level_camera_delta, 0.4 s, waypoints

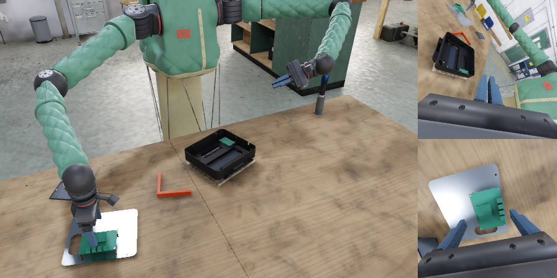R -374 815 696, 1 100 1, 15 1 -99, 96. L 259 604 1260, -93 35 -12, -33 -63 70, 5. Camera 913, -1 57 82, 100 2 0

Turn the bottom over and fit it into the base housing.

R496528495499499501500 L414488419470504537503
